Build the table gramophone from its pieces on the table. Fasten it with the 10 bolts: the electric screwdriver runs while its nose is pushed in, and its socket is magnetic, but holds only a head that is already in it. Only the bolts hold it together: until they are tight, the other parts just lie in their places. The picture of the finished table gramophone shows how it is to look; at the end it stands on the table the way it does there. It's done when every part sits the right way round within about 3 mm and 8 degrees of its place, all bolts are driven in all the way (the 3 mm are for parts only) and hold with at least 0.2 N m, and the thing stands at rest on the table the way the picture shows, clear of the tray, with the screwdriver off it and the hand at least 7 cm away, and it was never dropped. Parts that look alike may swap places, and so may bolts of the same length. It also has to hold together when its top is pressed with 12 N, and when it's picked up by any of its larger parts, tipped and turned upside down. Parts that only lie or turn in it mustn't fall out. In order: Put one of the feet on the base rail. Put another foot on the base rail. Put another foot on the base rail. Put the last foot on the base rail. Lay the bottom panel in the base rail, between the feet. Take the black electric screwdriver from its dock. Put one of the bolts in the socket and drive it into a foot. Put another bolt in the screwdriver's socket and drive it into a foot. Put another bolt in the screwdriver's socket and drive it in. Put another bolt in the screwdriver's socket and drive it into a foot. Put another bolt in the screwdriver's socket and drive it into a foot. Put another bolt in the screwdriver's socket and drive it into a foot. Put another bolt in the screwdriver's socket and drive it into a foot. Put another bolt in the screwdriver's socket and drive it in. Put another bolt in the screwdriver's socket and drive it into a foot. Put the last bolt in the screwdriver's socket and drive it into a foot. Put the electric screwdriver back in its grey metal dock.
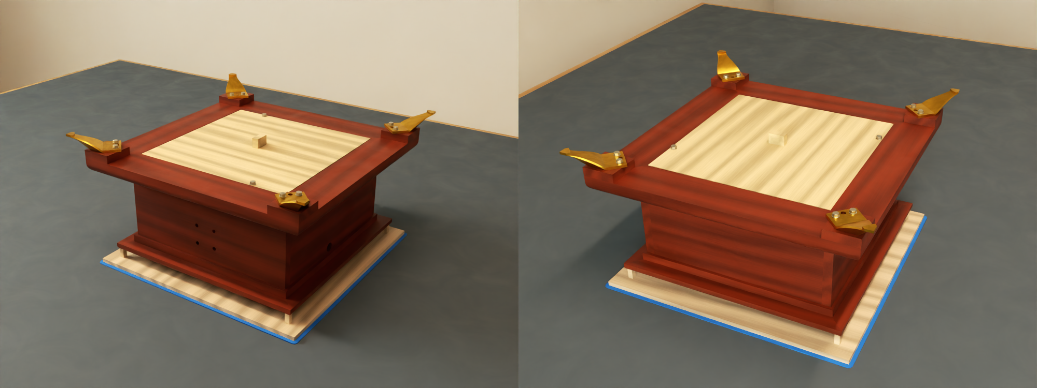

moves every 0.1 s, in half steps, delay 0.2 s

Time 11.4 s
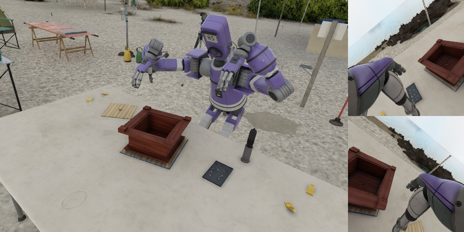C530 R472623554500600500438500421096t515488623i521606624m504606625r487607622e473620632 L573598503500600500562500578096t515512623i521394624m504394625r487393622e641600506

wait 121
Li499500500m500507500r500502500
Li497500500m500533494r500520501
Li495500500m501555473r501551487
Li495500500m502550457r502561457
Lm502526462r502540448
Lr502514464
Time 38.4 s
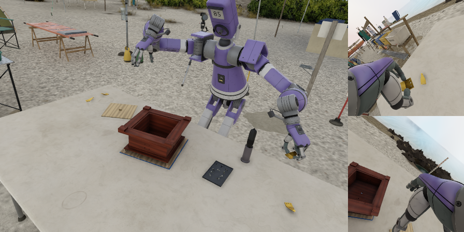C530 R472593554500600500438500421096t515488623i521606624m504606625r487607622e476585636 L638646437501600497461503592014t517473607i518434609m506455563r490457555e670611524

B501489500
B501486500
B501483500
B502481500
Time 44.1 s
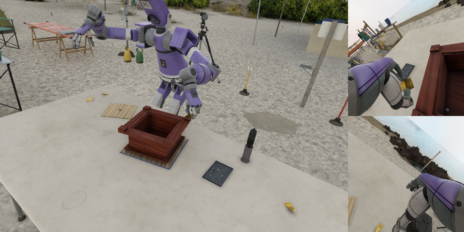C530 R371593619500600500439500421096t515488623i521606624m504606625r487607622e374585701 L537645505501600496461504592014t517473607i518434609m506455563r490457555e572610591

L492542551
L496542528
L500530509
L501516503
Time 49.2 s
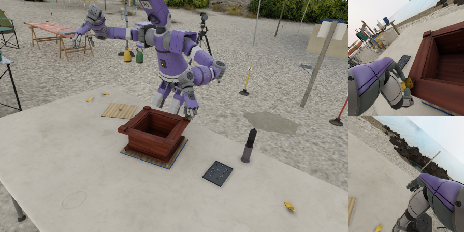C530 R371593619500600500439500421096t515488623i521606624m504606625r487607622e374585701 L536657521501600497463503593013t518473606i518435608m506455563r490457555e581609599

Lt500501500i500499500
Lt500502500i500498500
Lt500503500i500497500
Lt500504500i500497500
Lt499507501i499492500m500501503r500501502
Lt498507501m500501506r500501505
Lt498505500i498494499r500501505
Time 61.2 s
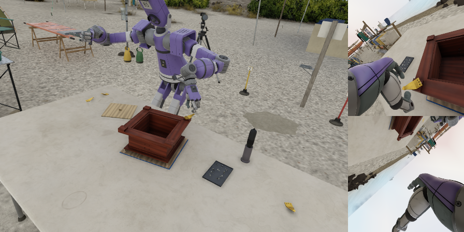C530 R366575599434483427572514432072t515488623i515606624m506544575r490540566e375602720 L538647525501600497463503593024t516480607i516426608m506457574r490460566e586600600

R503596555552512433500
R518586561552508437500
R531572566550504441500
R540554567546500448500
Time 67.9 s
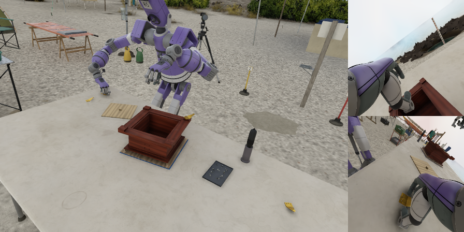C530 R385694658503600498574496432024t516520607i517574608m506544574r490540566e384616736 L484612523481594471552535578024t516480607i516426608m506457574r490460566e566609587

hold
R500502500
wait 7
Rt500503500i500497500
Rt500505500i500495500
Rt501505500
Rt501504500i501495500
Ri500497500
Rt500502500i500501500
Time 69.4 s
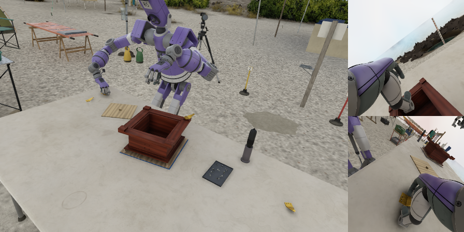C530 R385694658502600498574497432019t516522606i517570608m506544574r490540566e384616736 L484612523481594471552535578024t516480607i516426608m506457574r490460566e566609587

R500502500t500503500
Ri500501500
Rt501504500
hold
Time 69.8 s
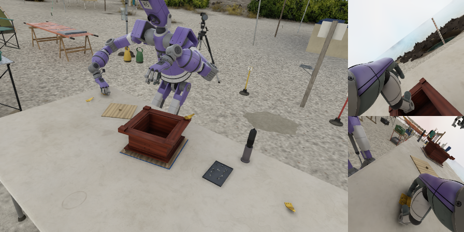C530 R385694658503600498574497432015t517526606i517569608m506544574r490540566e384616736 L484612523481594471552535578024t516480607i516426608m506457574r490460566e566609587

Rt501503500
Rt500499500i500498499
Rt500502499i501495498m500500498r500500498
Rt500505498i501493497m500500497r500500497
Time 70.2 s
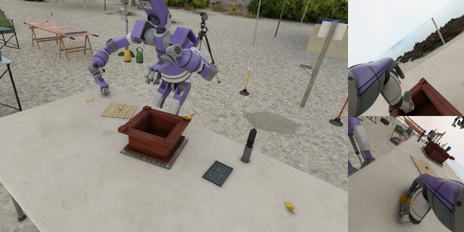C530 R385694658503600498574497432013t517529606i517569608m506544574r490540566e384616736 L484612523481594471552535578024t516480607i516426608m506457574r490460566e566609587

R500502500m500500497r500500497
Rt501506498i501493498m500500497r500500497
Rm500500497r500500497
Rm500500497r500500497e541568512
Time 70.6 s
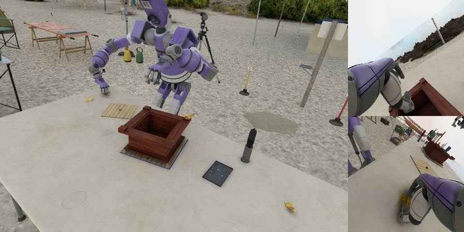C530 R385694658503600498574497432013t517528606i517568607m506544571r490540563e384616736 L484612523481594471552535578024t516480607i516426608m506457574r490460566e566609587

Rm500500497r500501497
Rm500500497r500501497
Rm500500497r500501497
Rm500500497r500501498
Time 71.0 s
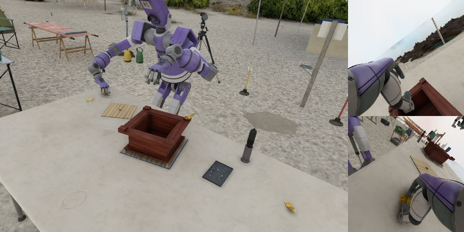C530 R385694658503600497574496432013t517528606i517568608m506544567r490541559e389624737 L484613523481594471552535578024t516480607i516426608m506457574r490460566e566609587

hold
Rm500501498r500501499
Rr500501499
hold
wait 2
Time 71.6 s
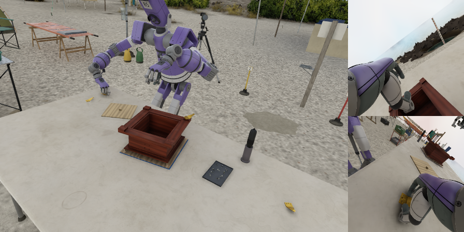C530 R385694658503600498574496432013t518528606i517568608m506545563r490543556e389625737 L484612523481594471552535578024t516480607i516426608m506457574r490460566e566609587

hold
Re513520501
Re528542500
Re534550497
Rt500506498e537550491
Re540552486
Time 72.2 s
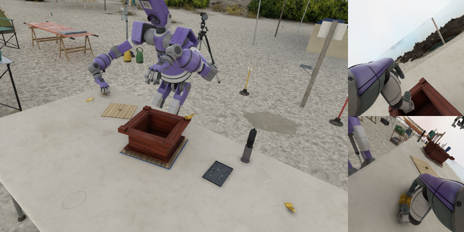C530 R385694658503600497574496432013t518528606i517568608m506545563r490543556e392629737 L484613523481594471552535578024t516480607i516426608m506457574r490460566e566609587

Re543554481
Re544552475
Re546550468
Re542544467
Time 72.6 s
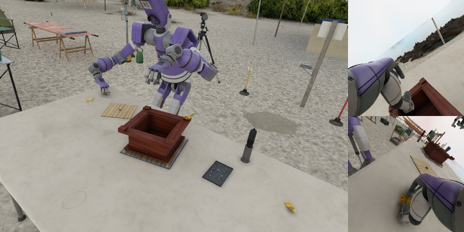C530 R385694658503600497573496432013t517528606i517568608m506545563r490543556e401640735 L484613523481594471552535578024t516480607i516426608m506457574r490460566e566609587

hold
Re510510490
hold
hold
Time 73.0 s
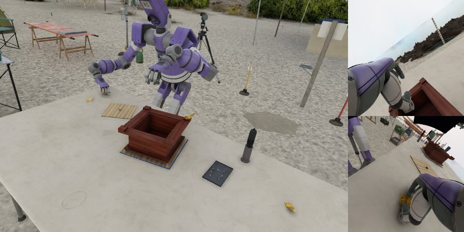C530 R385694658503600498573496432013t517528606i517568608m506545563r490543556e409649729 L484612523481594471552535578024t516480607i516426608m506457574r490460566e566609587

hold
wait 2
R500494500
R497476501500502500500
R487454502500514500500
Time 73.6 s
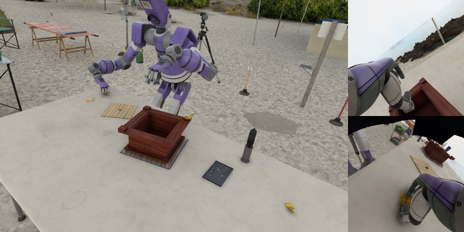C530 R385694658503600498573497432013t517528606i517567608m506545563r490543556e409649729 L484612523481594471552535578024t516480607i516426608m506457574r490460566e566609587

R472442509500530500500
R455436514502546501500
R444438517502558501500
R436436519500564500500e503496518
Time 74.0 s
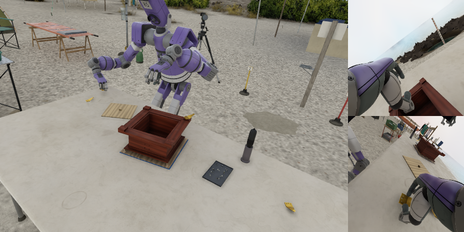C530 R382685659502600498565497424013t517528606i517567608m506545563r490543556e408648731 L484612523481594471552535578024t516480607i516426608m506457574r490460566e566609587

R435434521500566500500
R439434518502566501500
R441434519502566501500
R439432523500568500500
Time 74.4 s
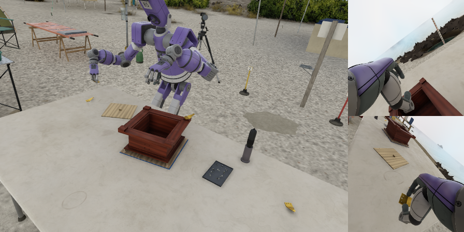C530 R367670663501600498518498402013t517528606i517567608m506545563r490543556e408646736 L484612523481594471552535578024t516480607i516426608m506457574r490460566e566609587

R439432523499568502500e488492493
R441434519501564503500
R443440516502558501500
R451448513500550500500
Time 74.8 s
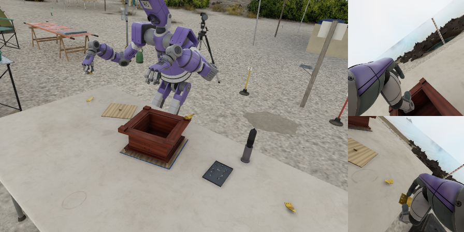C530 R354655668499600498468498405013t517528606i517567608m506545563r490543556e406644736 L484612523481594471552535578024t516480607i516426608m506457574r490460566e566609587

R469466510500534500500
R485482505499518502500
R494492503
R499500502502502501500
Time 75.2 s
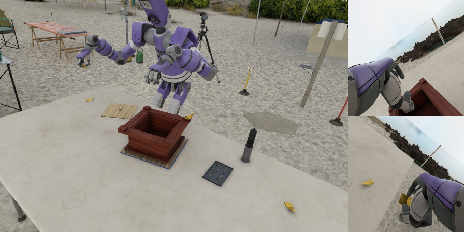C530 R345645671499600498439498421013t517528606i517567608m506545563r490543556e401641734 L484612523481594471552535578024t516480607i516426608m506457574r490460566e566609587

hold
hold
R501500498
Rt501507497
B500502500
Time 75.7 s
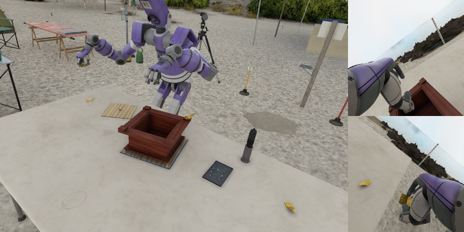C530 R345645671498600499438498422013t517528606i517567608m506545563r490543556e401641734 L484612523481594471552535578024t516480607i516426608m506457574r490460566e566609587

B500504500
B501506500
B501508500
B501510500
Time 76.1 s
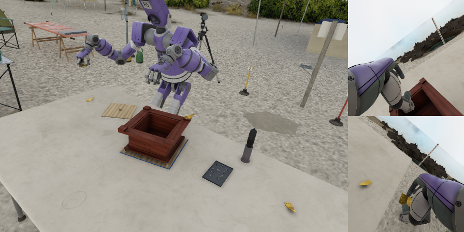C530 R345645670498600499438498422013t518528606i517567608m506545563r490543556e401641733 L485612522481594471552535578024t516480607i516426608m506457574r490460566e567609586

B501512500
B501513500
B501515500
B501517500
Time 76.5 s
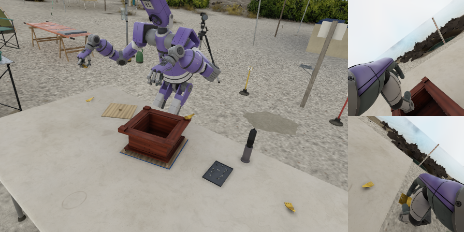C530 R348645667498600499438498422013t518528606i517567608m506545563r490543556e404641730 L488612519481594471552535578024t516480607i516426608m506457574r490460566e570609583

B501519500
B501521500
B501522500
B502523500
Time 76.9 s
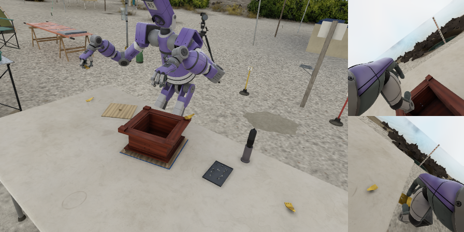C530 R354645663498600499438498422013t518528606i517567608m506545563r490543556e410641725 L493612514481594471552535578024t516480607i516426608m506457574r490460566e575609578

B502525500
B502527500
B502528500
B502529500
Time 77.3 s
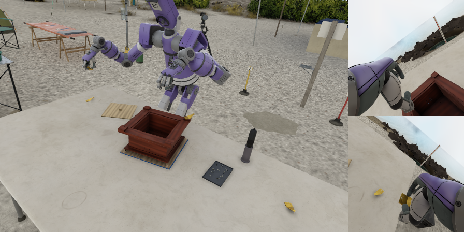C530 R361645656498600499438498422013t518528606i517567608m506545563r490543556e417641719 L501612508481594471552535578024t516480607i516426608m506457574r490460566e583609572

B502530500
B502532500
B502533500
B503534500
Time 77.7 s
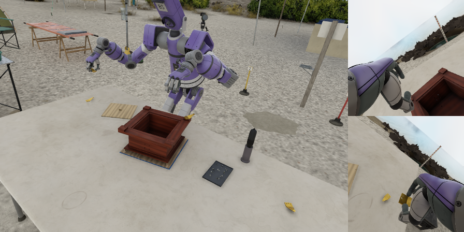C530 R371645647498600499438498422013t518528606i517567608m506545563r490543556e427641710 L510612499481594471552535578024t516480607i516426608m506457574r490460566e592609563

B503535500
B503536500
B502537500
B502537500
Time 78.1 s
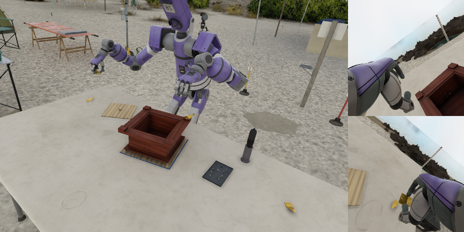C530 R382645637498600499438498422013t518528606i517567608m506545563r490543556e438641700 L521613489481594471552535578024t516480607i516426608m506457574r490460566e603609553

B503538500
B503540500
B503540500
B503540500
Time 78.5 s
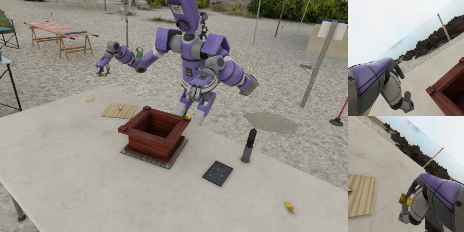C530 R394645627498600499438498422013t518528606i517567608m506545563r490543556e450641689 L534612478481594471552535578024t516480607i516426608m506457574r490460566e615609542

B503540500
B503541500
B503540500
B503541500
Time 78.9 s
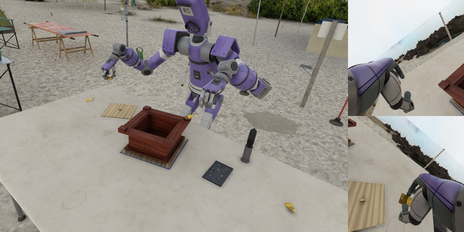C530 R407645615498600499438498422013t518528606i517567608m506545563r490543556e463641677 L547612466481594471552535578024t516480607i516426608m506457574r490460566e629609530

B503541500
B503540500
B503541500
B503541500
